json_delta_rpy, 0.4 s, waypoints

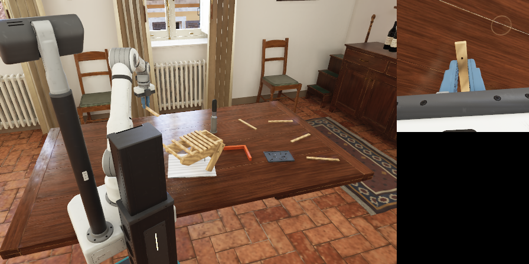R 541 -335 231, 3 1 -100, 7 -100 -1, 15. Base. Camera -782 227 874, 70 -50 -50, -58 -82 0

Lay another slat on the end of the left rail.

{"arm": {"position": {"x": -124.5, "y": -105.5, "z": -1.0}, "rotation": {"roll": -0.3, "pitch": -0.6, "yaw": -0.4}, "grip": 0.09}}
